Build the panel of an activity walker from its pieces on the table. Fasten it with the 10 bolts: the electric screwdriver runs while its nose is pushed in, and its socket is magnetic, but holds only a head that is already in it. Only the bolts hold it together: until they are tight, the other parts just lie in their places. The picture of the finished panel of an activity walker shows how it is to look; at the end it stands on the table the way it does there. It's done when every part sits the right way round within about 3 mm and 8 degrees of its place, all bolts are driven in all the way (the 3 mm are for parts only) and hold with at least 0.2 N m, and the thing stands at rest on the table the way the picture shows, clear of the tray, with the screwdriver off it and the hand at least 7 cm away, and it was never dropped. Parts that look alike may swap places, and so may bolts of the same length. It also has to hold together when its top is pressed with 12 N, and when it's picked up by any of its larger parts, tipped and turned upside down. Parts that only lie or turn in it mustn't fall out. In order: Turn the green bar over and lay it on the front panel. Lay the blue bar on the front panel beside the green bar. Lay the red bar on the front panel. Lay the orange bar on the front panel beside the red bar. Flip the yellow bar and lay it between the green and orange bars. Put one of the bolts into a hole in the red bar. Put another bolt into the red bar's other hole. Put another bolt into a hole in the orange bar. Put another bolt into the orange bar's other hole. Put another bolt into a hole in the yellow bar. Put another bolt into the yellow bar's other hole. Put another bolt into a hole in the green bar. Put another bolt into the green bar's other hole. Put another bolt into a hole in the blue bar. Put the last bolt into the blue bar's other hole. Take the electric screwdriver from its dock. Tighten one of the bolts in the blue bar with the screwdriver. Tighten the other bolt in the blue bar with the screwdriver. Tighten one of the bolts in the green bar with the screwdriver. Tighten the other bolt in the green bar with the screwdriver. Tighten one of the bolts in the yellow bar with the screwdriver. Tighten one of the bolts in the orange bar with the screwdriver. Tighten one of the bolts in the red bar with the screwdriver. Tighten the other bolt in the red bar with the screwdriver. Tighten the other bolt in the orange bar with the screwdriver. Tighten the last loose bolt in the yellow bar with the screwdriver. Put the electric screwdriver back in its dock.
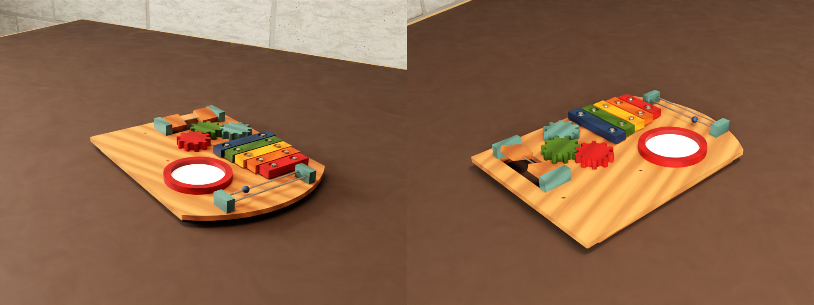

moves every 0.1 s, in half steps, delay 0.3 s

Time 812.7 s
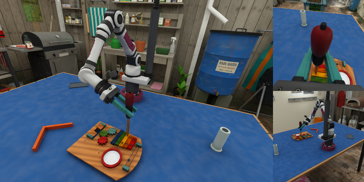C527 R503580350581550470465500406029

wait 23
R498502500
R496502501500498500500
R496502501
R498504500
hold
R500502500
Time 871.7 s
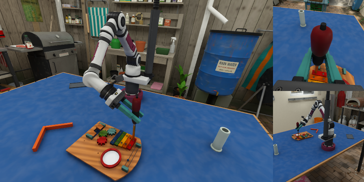C527 R510582344581551473468500405029

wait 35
R500502500502500498500
hold
R500504500
hold
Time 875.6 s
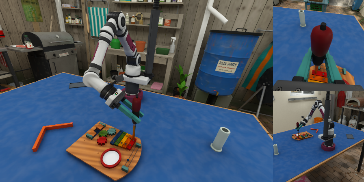C527 R510582345581551473468500405029

hold
hold
hold
R500504500
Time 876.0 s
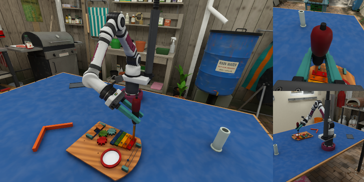C527 R510582344582551473468501405029

hold
hold
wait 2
R502504500
R500504500498502500500
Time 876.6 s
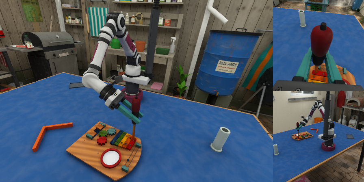C527 R510583344582551473468502405029

hold
R502502500500500500500
hold
hold
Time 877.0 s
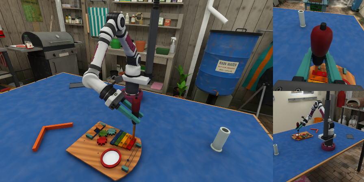C527 R510583344582551472467501406029

R500502500
hold
hold
hold
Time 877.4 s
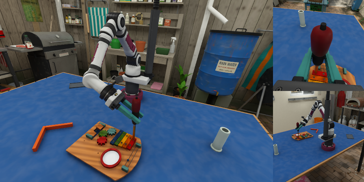C527 R510583344582551472467501405029

R500504500
hold
R500502500
hold
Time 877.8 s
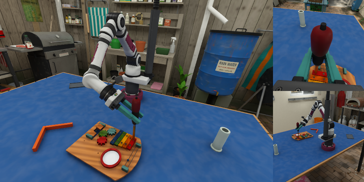C527 R510583344582551472467501405029

hold
hold
hold
hold
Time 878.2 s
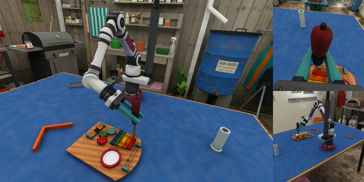C527 R510583344582550472467501405029

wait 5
R502504500500500502500
R502504502
hold
hold
R502504500
R502504500500500502500
R500504500
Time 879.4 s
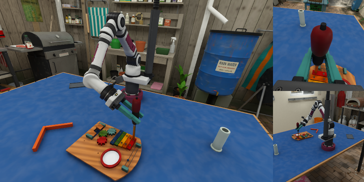C527 R510583345582551472467500405029

hold
R500504500
hold
R500504500
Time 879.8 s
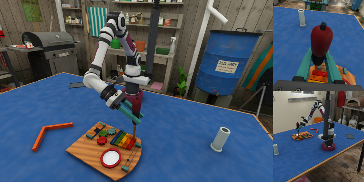C527 R510583345581551472467500405029

hold
R500504500
hold
R500504500
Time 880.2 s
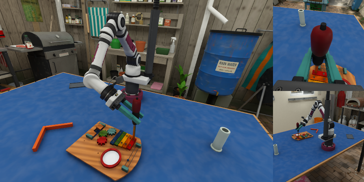C527 R510583345581551472467500405029

hold
R500504500
hold
hold
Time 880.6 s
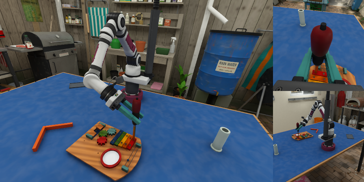C527 R510584345581551472467500405029

R500504500
hold
hold
R500504500
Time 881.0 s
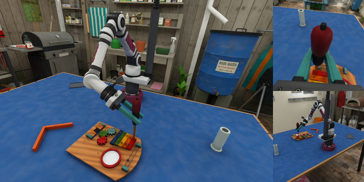C527 R510584345581551472467500405029

hold
hold
R500504500
hold
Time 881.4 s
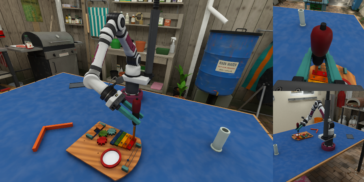C527 R510584345581551472467500405029

hold
hold
hold
R500504500
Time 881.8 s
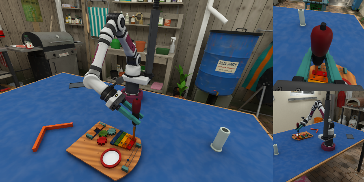C527 R510584345581551472467500405029

hold
hold
hold
hold
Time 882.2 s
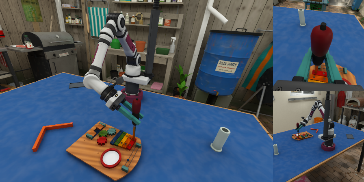C527 R510584345581551472467500405029

R500504500
hold
hold
hold
